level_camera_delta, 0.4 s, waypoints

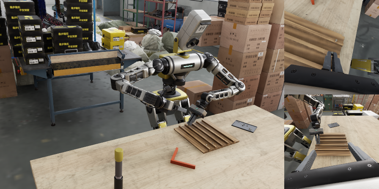R 230 656 1350, 78 46 43, 56 -20 -80, 100. L 354 859 1556, -53 75 -40, -63 -3 78, 6. Base. Camera 897, 2 39 92, 100 -5 0

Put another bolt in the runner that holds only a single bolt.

L500500500500500500494
